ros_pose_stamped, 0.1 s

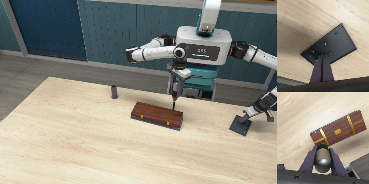R 422 -121 233, -1 1 -100, -65 -76 -1, 37. L 336 307 18, -28 -19 -94, 59 -81 -1, 2. Base. Camera 1331 -130 938, -76 -17 -62, -22 97 0
right_pose: {position: {x: 0.4222, y: -0.1206, z: 0.2335}, orientation: {x: -0.938, y: 0.348, z: 0.005, w: 0.005}}
right_gripper: {position: 0.0371}
left_pose: {position: {x: 0.3356, y: 0.3071, z: 0.0183}, orientation: {x: 0.937, y: 0.305, z: -0.163, w: 0.050}}
left_gripper: {position: 0.0015}
base: {forward: 0.0000, left: 0.0000, turn_left: 0.000}

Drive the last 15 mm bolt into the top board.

right_pose: {position: {x: 0.4272, y: -0.1125, z: 0.2388}, orientation: {x: -0.932, y: 0.363, z: 0.005, w: 0.005}}
right_gripper: {position: 0.0000}
left_pose: {position: {x: 0.3363, y: 0.3063, z: 0.0223}, orientation: {x: 0.937, y: 0.303, z: -0.164, w: 0.052}}
left_gripper: {position: 0.0000}
base: {forward: -0.0001, left: 0.0000, turn_left: 0.000}
